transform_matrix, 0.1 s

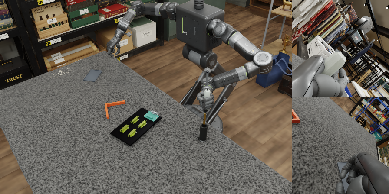R 467 -346 172, 0 0 -100, 100 -3 0, 1, tips 17 35 107, 18 59 107, 6 43 74, -10 40 67, -21 39 60. L 512 505 291, 100 0 4, 1 -99 -14, 0, tips 34 -65 102, 20 -41 64, 5 -39 65, -10 -35 60, -22 -33 58. Base. Camera 1294 1229 1155, -44 -65 -61, -80 60 -5
right matrix: 0.028 1.000 0.002 0.467 1.000 -0.028 -0.003 -0.346 -0.003 0.002 -1.000 0.172; gripper: 0.001; thumb: 0.017 0.035 0.107; index: 0.018 0.059 0.107; middle: 0.006 0.043 0.074; ring: -0.010 0.040 0.067; little: -0.021 0.039 0.060
left matrix: -0.043 0.008 0.999 0.512 -0.141 -0.990 0.001 0.505 0.989 -0.141 0.043 0.291; gripper: 0.000; thumb: 0.034 -0.065 0.102; index: 0.020 -0.041 0.064; middle: 0.005 -0.039 0.065; ring: -0.010 -0.035 0.060; little: -0.022 -0.033 0.058
base: 0.000 0.000 0.000

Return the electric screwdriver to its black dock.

right matrix: 0.028 1.000 0.002 0.467 1.000 -0.028 -0.002 -0.346 -0.002 0.002 -1.000 0.172; gripper: 0.002; index: 0.018 0.059 0.108; ring: -0.010 0.040 0.066
left matrix: -0.037 0.007 0.999 0.512 -0.138 -0.990 0.002 0.504 0.990 -0.138 0.037 0.275; index: 0.021 -0.048 0.058; middle: 0.005 -0.048 0.060; ring: -0.011 -0.043 0.055; little: -0.022 -0.040 0.050
